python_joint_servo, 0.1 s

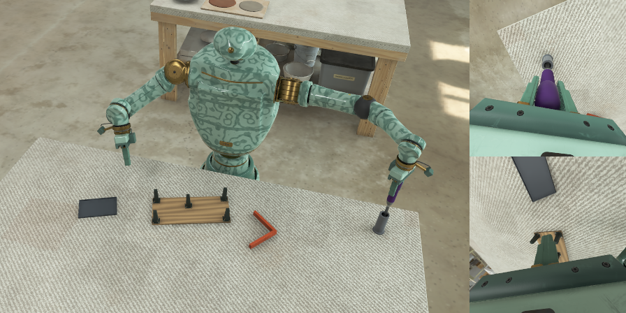R joints 38 47 -4 118 115 -136 -23, 492 -324 179, 33 23 -92, -90 -21 -38, 0. L joints 134 80 -119 56 -128 118 -7, 412 696 229, 0 1 -100, 85 -53 0, 35. Torso joints 256. Base. Camera 1814 296 1441, -76 -11 -65, -21 98 7
right.servo_j([0.665, 0.813, -0.077, 2.066, 2.013, -2.365, -0.395])
right.gripper.move(0.000)
left.servo_j([2.341, 1.392, -2.074, 0.969, -2.227, 2.058, -0.129])
left.gripper.move(0.035)
torso.move(0.256)
base.move(0.000, 0.000, 0.000)

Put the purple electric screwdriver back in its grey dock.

right.servo_j([0.663, 0.813, -0.075, 2.066, 2.013, -2.365, -0.397])
left.servo_j([2.244, 1.423, -2.055, 1.008, -2.142, 1.935, -0.049])
left.gripper.move(0.025)
